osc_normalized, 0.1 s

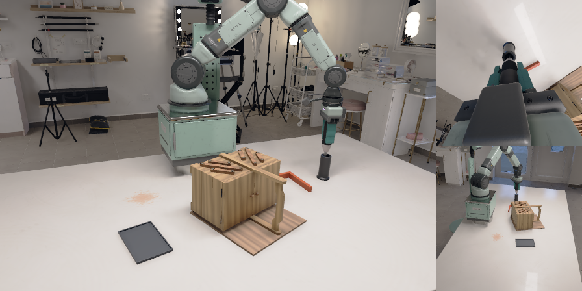R 261 414 160, 1 3 -100, 93 -38 0, 35. Camera 1160 -374 549, -87 35 -35, 37 93 2

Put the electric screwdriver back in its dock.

[-0.002, 0.001, -0.039, 0.000, 0.000, 0.000, 1.00]
